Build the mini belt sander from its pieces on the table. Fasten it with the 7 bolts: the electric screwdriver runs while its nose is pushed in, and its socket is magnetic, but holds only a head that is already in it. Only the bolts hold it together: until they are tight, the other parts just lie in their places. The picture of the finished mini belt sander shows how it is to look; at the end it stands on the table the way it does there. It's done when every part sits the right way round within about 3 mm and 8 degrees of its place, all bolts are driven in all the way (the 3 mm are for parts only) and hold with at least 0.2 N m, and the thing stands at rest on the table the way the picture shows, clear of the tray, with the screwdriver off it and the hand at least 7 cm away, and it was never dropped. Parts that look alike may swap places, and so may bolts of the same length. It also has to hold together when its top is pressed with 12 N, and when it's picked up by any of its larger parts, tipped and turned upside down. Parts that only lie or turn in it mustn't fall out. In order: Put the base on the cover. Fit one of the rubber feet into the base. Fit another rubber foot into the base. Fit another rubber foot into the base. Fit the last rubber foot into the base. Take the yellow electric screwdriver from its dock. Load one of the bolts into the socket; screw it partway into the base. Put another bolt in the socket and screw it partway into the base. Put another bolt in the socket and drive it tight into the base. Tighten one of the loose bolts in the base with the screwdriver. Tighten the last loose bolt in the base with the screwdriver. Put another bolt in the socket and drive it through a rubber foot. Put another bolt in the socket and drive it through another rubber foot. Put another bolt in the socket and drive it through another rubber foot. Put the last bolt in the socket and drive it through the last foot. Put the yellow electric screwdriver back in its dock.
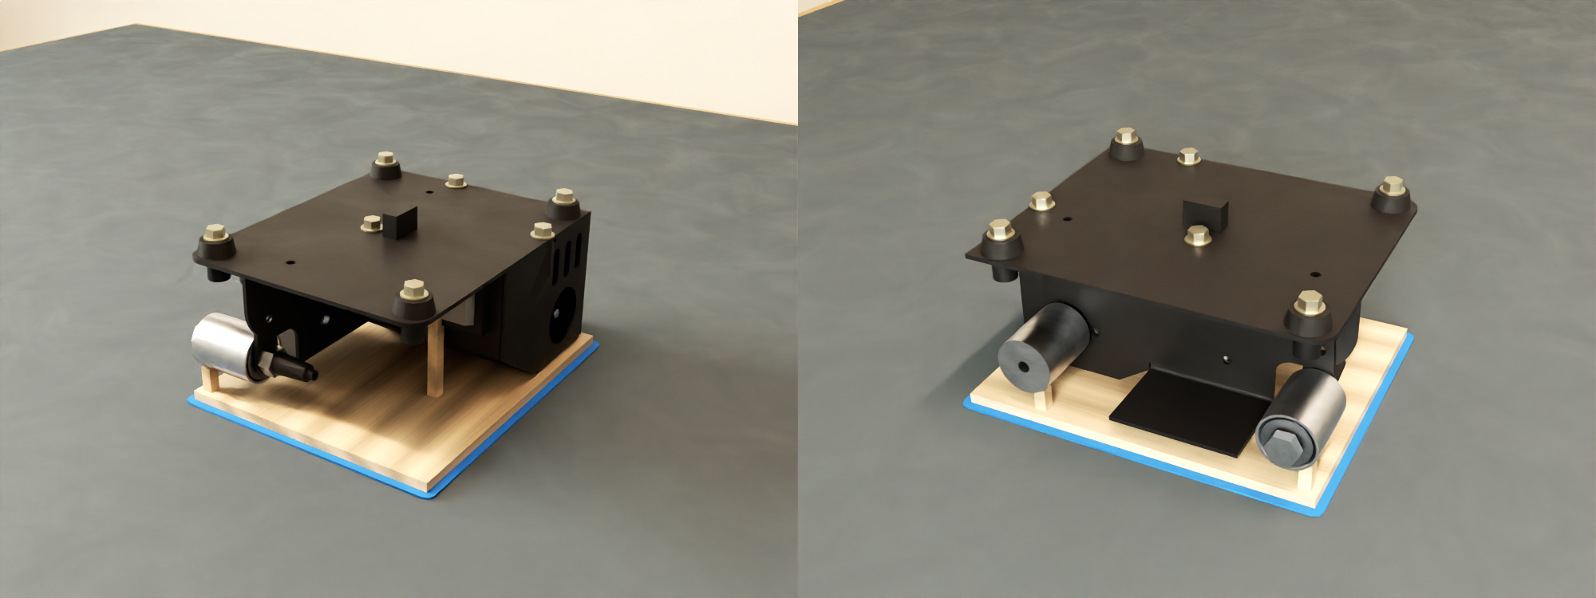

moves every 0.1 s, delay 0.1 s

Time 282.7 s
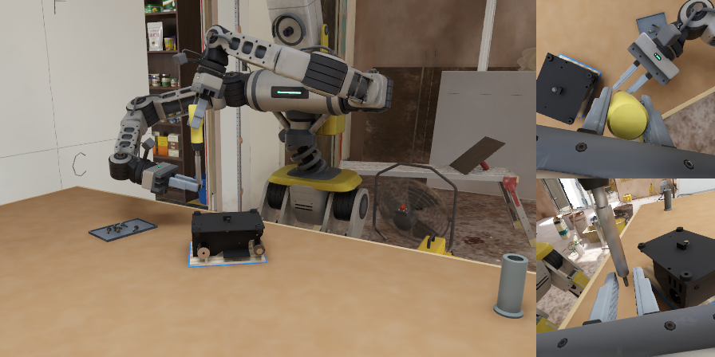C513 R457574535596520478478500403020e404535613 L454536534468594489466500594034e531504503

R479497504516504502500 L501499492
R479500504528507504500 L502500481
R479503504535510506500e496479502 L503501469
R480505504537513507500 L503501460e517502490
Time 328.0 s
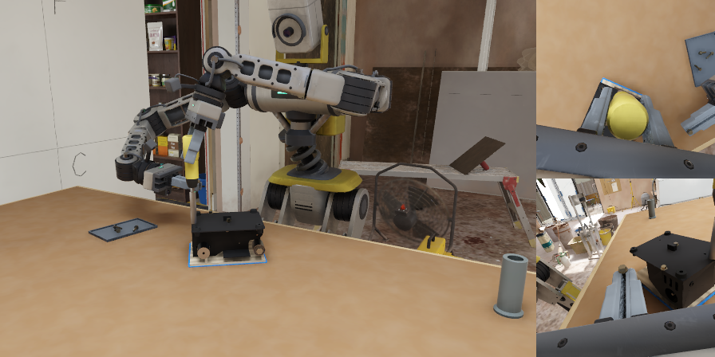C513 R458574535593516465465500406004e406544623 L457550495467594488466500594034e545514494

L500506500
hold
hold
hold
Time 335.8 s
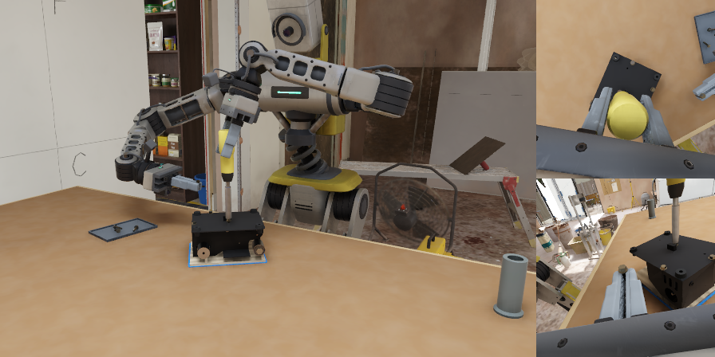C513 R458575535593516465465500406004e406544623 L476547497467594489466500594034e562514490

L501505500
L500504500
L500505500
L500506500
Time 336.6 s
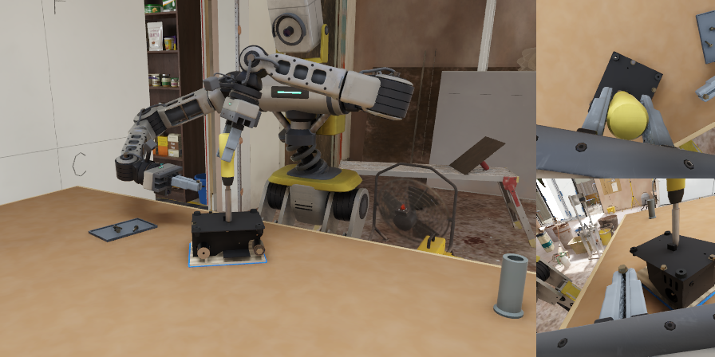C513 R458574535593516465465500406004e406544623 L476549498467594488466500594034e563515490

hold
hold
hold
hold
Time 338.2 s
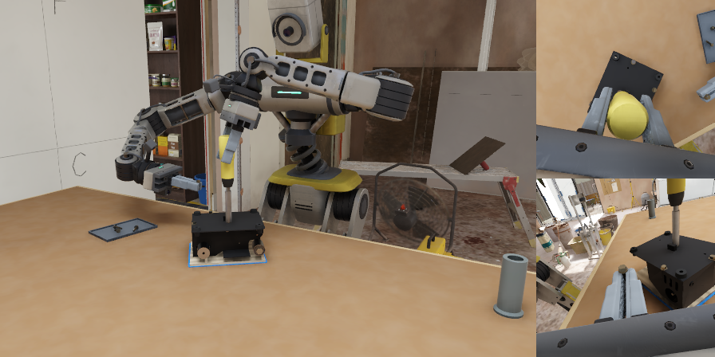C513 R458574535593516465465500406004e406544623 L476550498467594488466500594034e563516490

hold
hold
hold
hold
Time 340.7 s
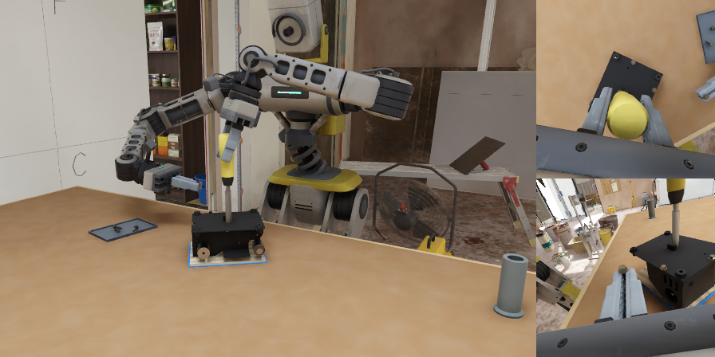C513 R458575535593516465465500406004e406544623 L476549498468594489466500594034e562515490

L484479498
L468485496
L460494494
L463502495
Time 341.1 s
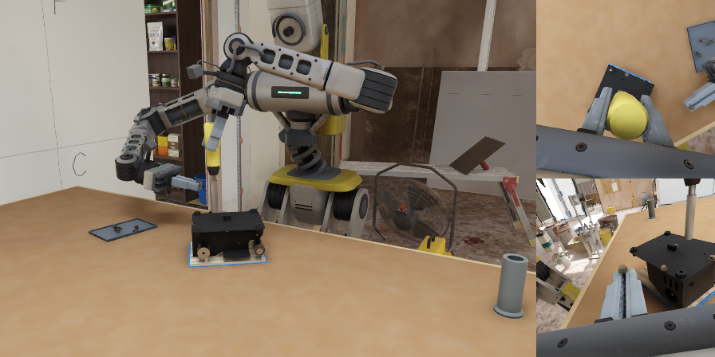C513 R458574535593516465465500406004e406544623 L466543496468594489467499594034e555512491

L474507497e478499508
L487511498
L496509499
L500505500
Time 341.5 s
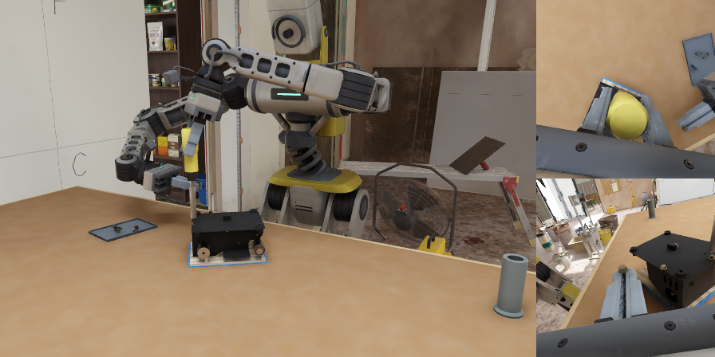C513 R458574535593516465465500406004e406545623 L457546495468594489467500594034e544512495

hold
hold
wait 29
L500500500
L500501500
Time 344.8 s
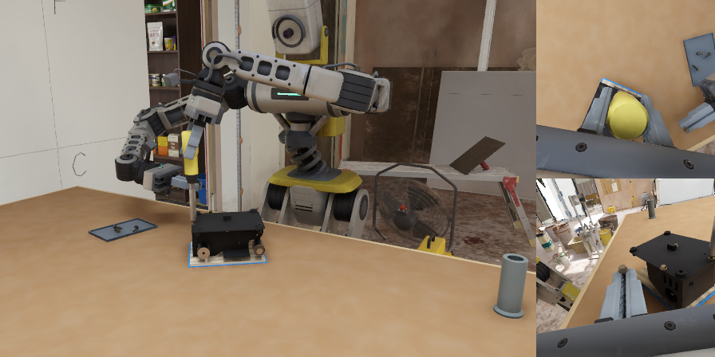C513 R457575535593516465465500406004e406545623 L457547495467594489466500594034e544512495

L501501500
L501501500
L500503500
L500504500
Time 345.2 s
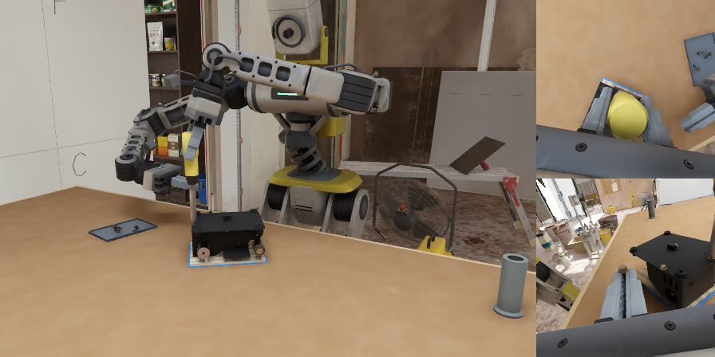C513 R458575535593516465465500406004e406545623 L457548495467594489466500594034e545513494

L500505500
L500507500
L500507500
L500507500
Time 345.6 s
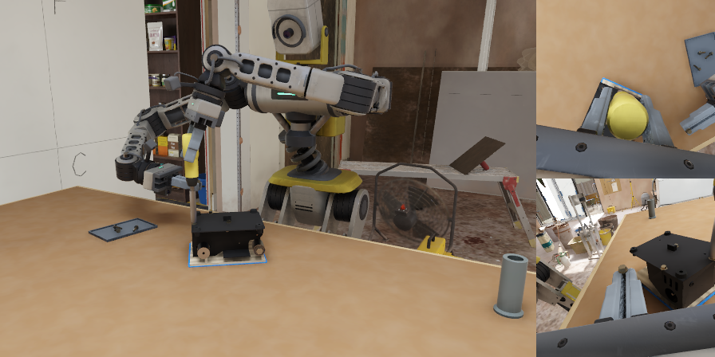C513 R458574535593516465465500406004e406545623 L457549495467594489466500594034e545514494

L500508500
L500506500
hold
hold
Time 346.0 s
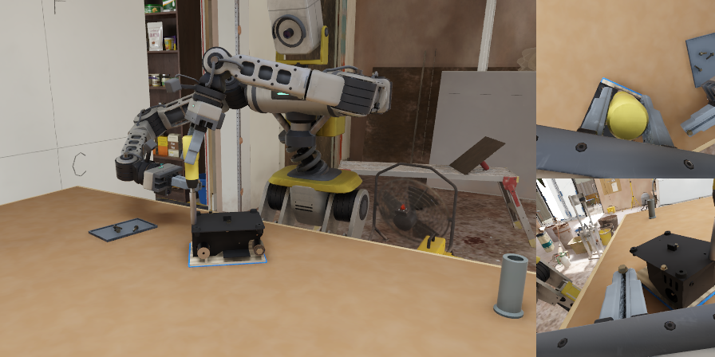C513 R458574535593516465465500406004e406545623 L457550495467594488465500594034e545514494

hold
hold
hold
hold
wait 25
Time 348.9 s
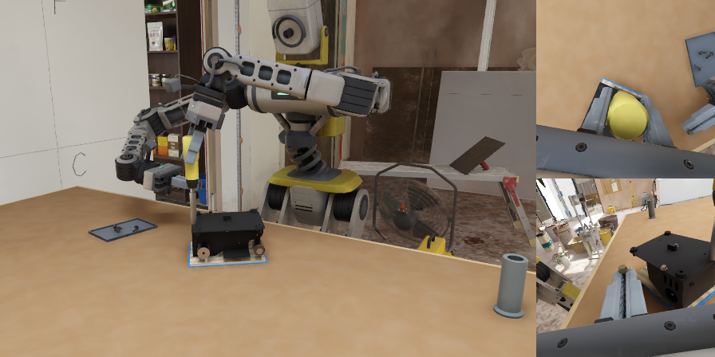C513 R458574535593516465465500406004e406545623 L457550495467594488466500594034e545514494

hold
hold
hold
hold
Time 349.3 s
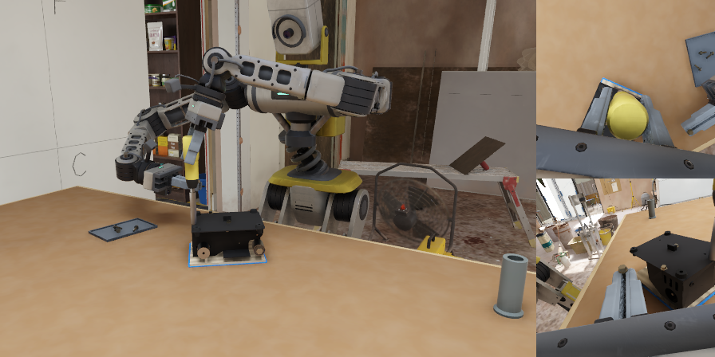C513 R458574535593516465465500406004e406545623 L457550495467594488466500594034e545514494

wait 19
L500500500
L500493500
L500486500
L500475500
L501465502
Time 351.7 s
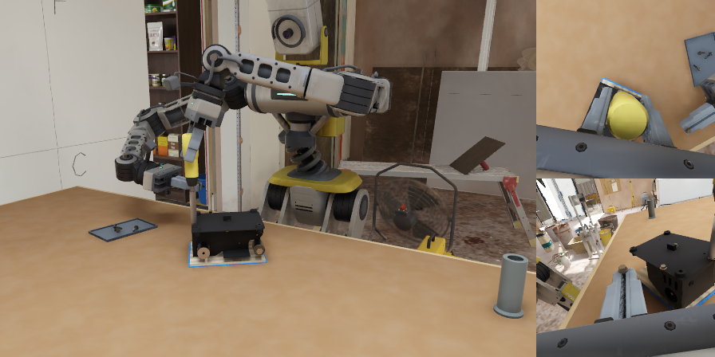C513 R457575535593516465465500406004e406545623 L457547495467594489466499594034e545513495

L500460505e495476505
L498464520
L497473535
L497486545
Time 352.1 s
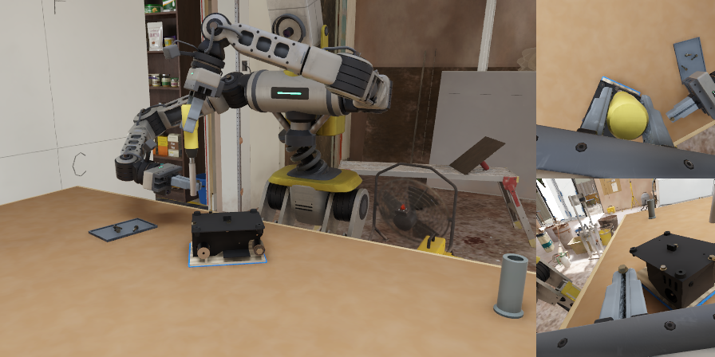C513 R457574535593516465465500406004e406544623 L457532499467594489467500594034e542504497

L496495549
L496499549
L496499548e485492510
L497501541
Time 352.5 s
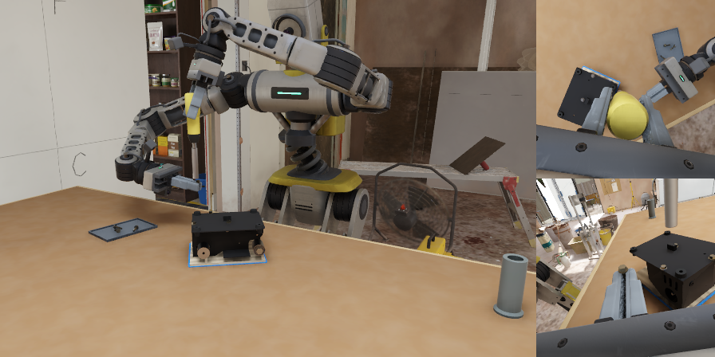C513 R458575535593516465465500406004e406544623 L455528519467594488466500594034e536501500

L498503532
L499506519
L500507509
L500505503
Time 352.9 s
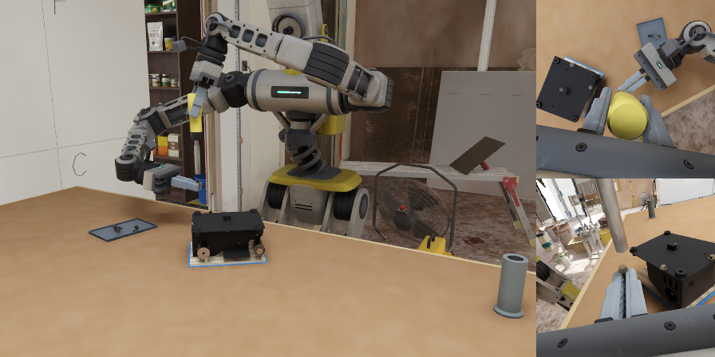C513 R457575535593516465465500406004e406544623 L454530533467594488466500594034e531499504

L500501501
hold
hold
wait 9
L500501500
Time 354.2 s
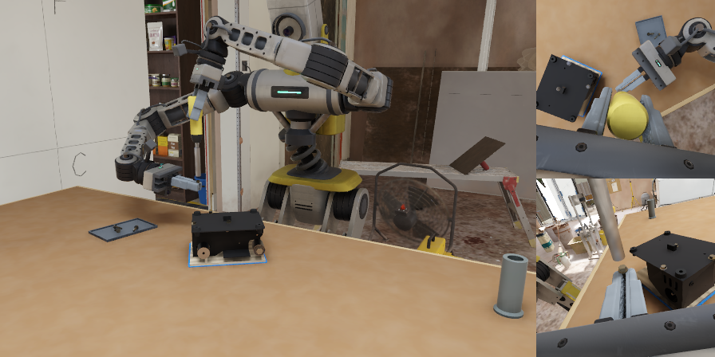C513 R457575535593516465465500406004e406544623 L454531534467594489466500594034e531500504

L500504500
L500507500
L500507499
L501506500
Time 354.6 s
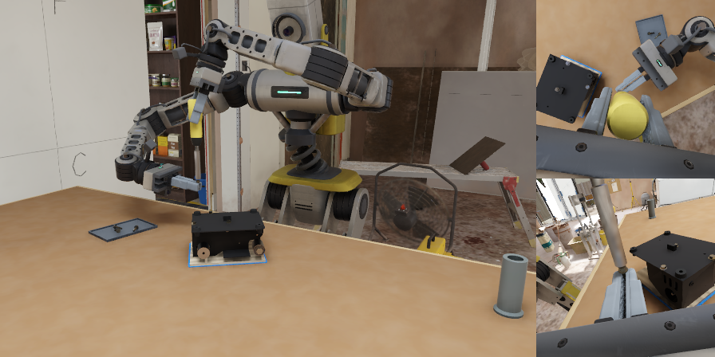C513 R457575535593516465465500406004e406544623 L454533534467594489467500594034e531501504

L501506500
L501506500
L500505500
L500505500
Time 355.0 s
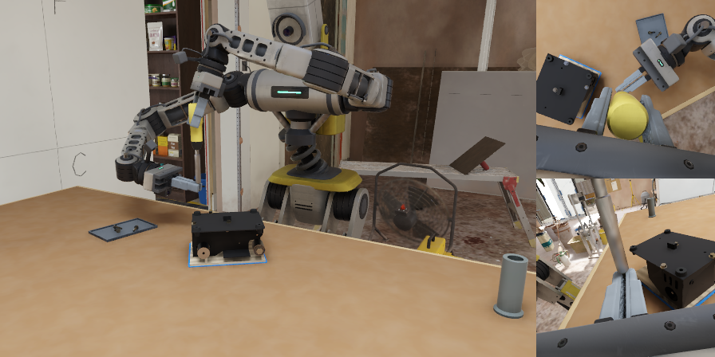C513 R458575535592516465465500406004e406544622 L454536534467594489467499594034e531502503

hold
hold
L500501500
L500500500
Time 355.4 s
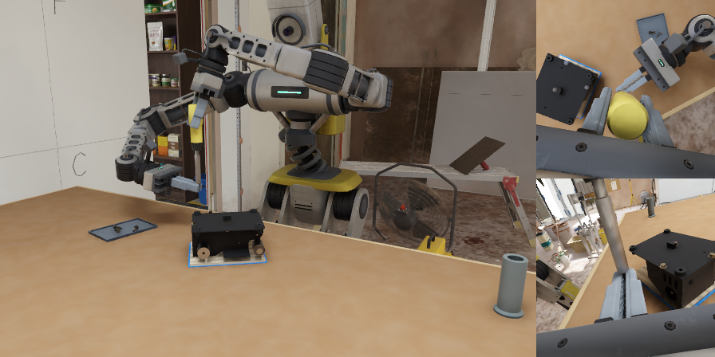C513 R457575535592516465465500406004e406544623 L454536534467594489466500594034e531503503

hold
hold
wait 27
R500499500499500500516
hold
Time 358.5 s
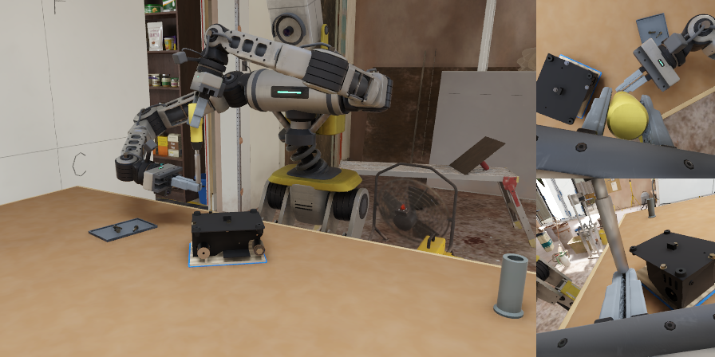C513 R458575535592516465465500406004e406544622 L454536534467594489466500594034e531502503

L500501501500500500490
L500499501501500500490
R496501502501500500500 L500499501500500500490
R487498505503500502500 L500499501500500500490
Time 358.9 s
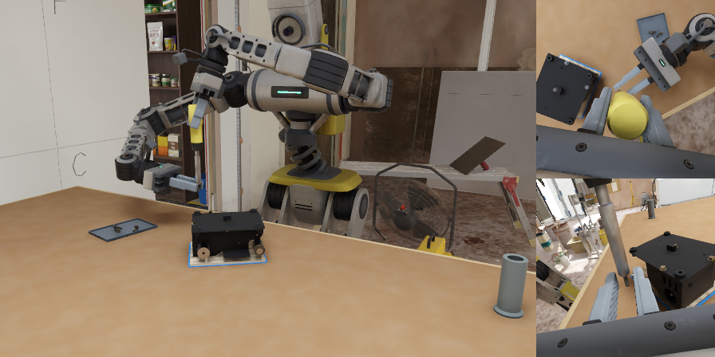C513 R457574535592516465465499406020e406544623 L454536534468594489466500594034e531503503

R477498507506500507500 L501499497
R469502507512499515500 L502499488
R465506504518499521500 L503500478
R465509501520501524500 L503500469
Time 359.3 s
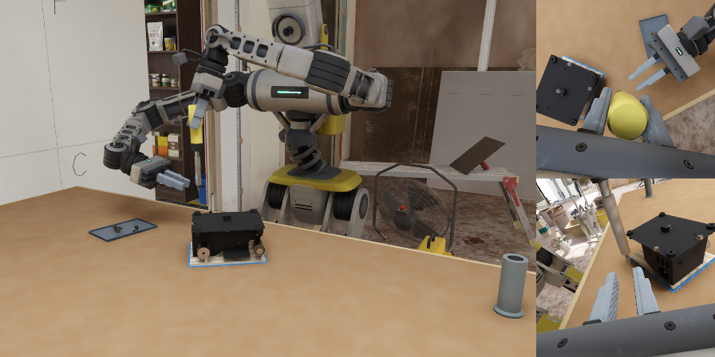C513 R446575538589535469465506406020e405539624 L455536531468594489467500594034e532503502

R468511500520502526500 L503500464
R469511499520503527500 L504502465
R470511498519504527500 L504505470
R470511497518505527500 L502508480e509503495
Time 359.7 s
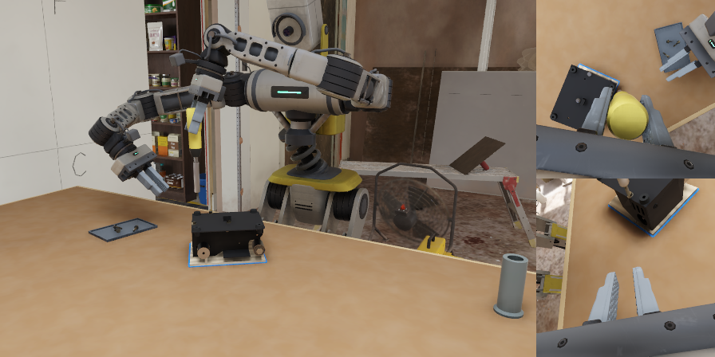C513 R432579537566573483457520412020e402531619 L456537516467594489467500594034e538505498

R469510497517506528500 L501509490
R468510498516506528500 L500509497
R468511498515507529500 L500507500
R467511497514507530500
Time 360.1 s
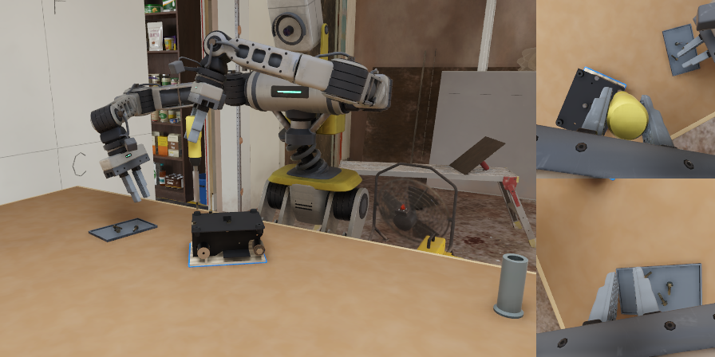C513 R418584536530595501441520422020e402525609 L456542512468594489466500594034e541507497

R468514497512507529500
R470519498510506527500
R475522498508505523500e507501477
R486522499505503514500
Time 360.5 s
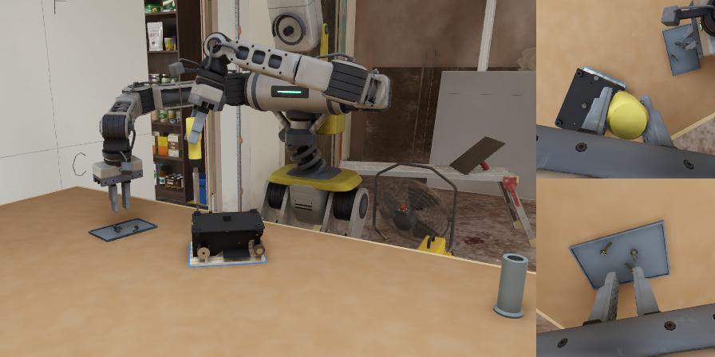C513 R405591535490598518428505431020e405524598 L456542512468594489466500594034e541508497

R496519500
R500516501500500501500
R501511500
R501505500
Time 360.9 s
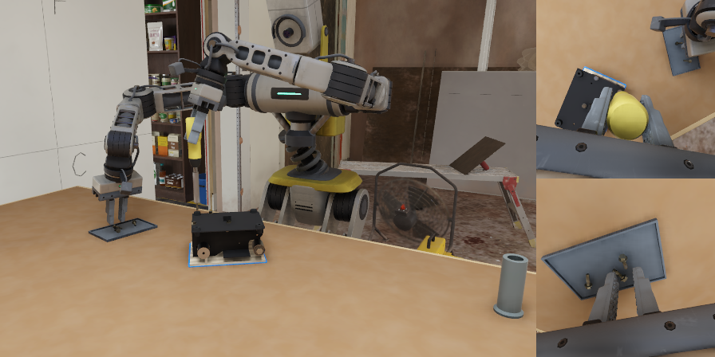C513 R402598535482596521426500433020e406526593 L456542512467594489466500594034e541508497

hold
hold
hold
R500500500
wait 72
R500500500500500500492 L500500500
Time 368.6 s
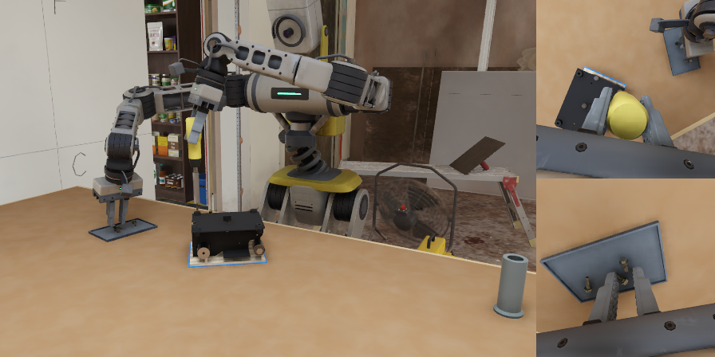C513 R402599535482596521426500433020e407526593 L456542512467594489466500594034e541508497

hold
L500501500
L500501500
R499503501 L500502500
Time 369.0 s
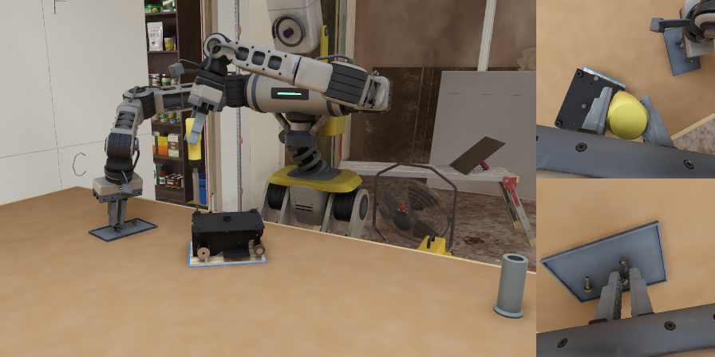C513 R402599535482596521426500433012e407526593 L456542512468594489466500594034e541509497

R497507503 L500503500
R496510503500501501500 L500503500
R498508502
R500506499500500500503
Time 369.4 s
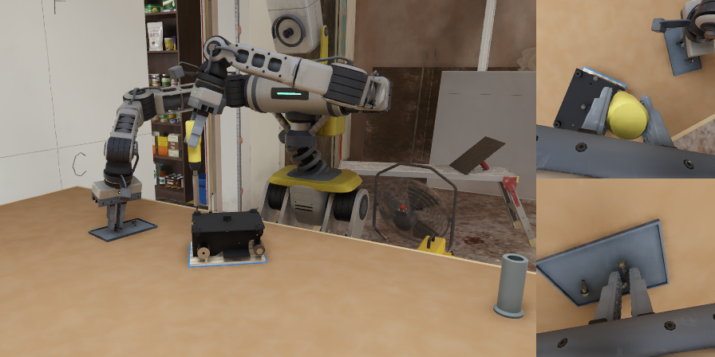C513 R401602536481596521426500433012e407528593 L456544512468594489466500594034e541510497

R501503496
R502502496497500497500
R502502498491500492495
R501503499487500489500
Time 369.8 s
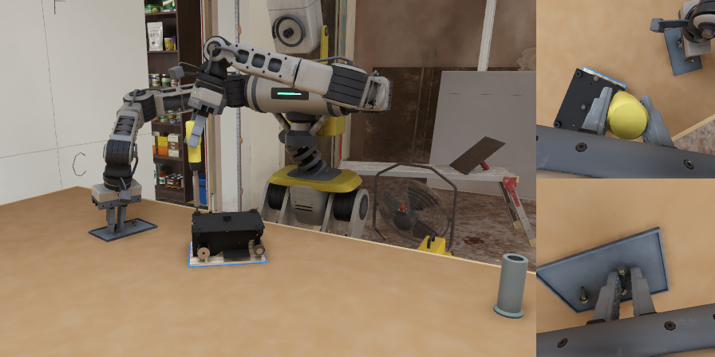C513 R402604535485597517426500433015e407529593 L456544511467594489466500594034e541510497

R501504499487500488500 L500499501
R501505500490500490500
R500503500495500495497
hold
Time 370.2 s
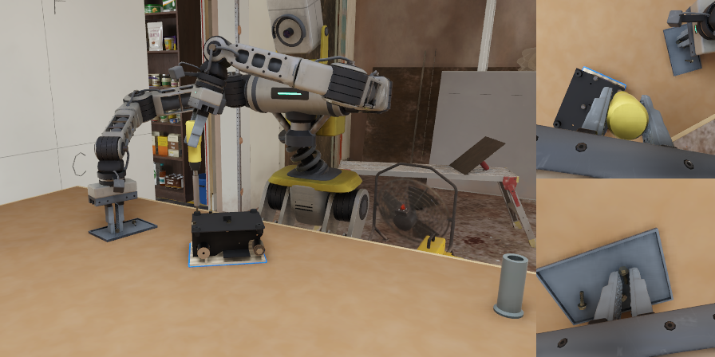C513 R402605534499600500426500433011e404530603 L456544512467594489466500594034e541510497

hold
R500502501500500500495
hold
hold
